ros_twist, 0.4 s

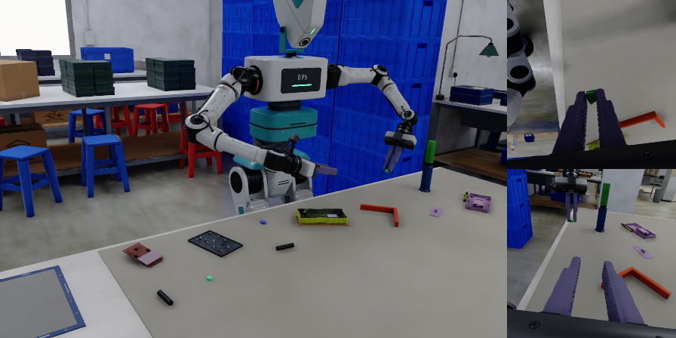R 434 -87 925, -1 96 -27, 100 0 -3, 32. L 344 347 838, 15 -60 -78, 97 24 0, 14. Base. Camera 1523 -1146 1401, -79 53 -31, 55 83 3

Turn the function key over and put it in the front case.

right_twist: {linear: {x: 0.004, y: 0.110, z: 0.001}, angular: {x: 0.59, y: 0.01, z: -0.02}}
right_gripper: {position: 0.032}
left_twist: {linear: {x: 0.067, y: -0.229, z: 0.060}, angular: {x: -0.62, y: -0.12, z: -0.17}}
left_gripper: {position: 0.012}
cmd_vel: {linear: {x: 0.000, y: 0.000}, angular: {z: 0.000}}
